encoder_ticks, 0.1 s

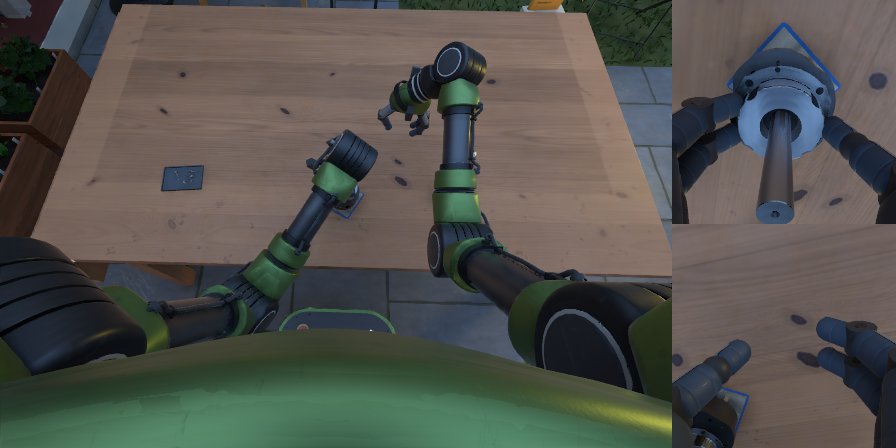R joints -1 23 91 39 -99 105, 627 -149 142, 13 -2 -99, -9 -100 0, 45, tips 0 -32 145, 12 30 147, -12 31 147. L joints -35 7 106 -27 -84 -140, 486 -3 93, -1 1 -100, 99 17 -1, 52, tips 0 34 145, 12 -35 146, -12 -35 146. Torso joints 606. Base. Camera 90 1 825, 36 1 -93, 3 -100 0
2040,2311,3088,2495,918,3246,45,0,-32,145,12,30,147,-12,31,147,1647,2126,3254,1738,1096,460,52,0,34,145,12,-35,146,-12,-35,146,606,0,0,2048

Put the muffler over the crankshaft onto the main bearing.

2040,2311,3088,2495,918,3246,45,0,-32,145,12,30,147,-12,31,147,1647,2124,3255,1738,1101,462,38,0,25,143,12,-27,144,-12,-29,145,606,0,0,2048
